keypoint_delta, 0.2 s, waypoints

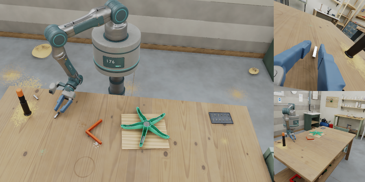R -451 1241 1065, -37 29 -88, -93 -7 37, 26. Base. Camera 1283, 4 70 71, 100 -6 0

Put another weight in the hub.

R500508497
